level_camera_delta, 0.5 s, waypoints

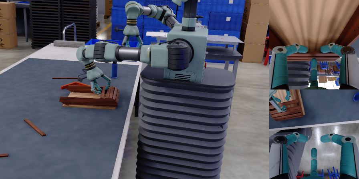R -7 383 1810, -1 100 0, 64 0 77, 40, tips 0 -28 133, 24 14 132, -25 14 133. L -154 600 1660, 43 90 0, -46 21 86, 39, tips 0 28 133, 24 -14 133, -24 -14 133. Base. Camera 652, 2 33 94, 100 -5 0

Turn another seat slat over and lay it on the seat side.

R500500500500500500499t500500500i500500500m500500500 L499494500500500500556t500530514i525485514m475485514 B500500500
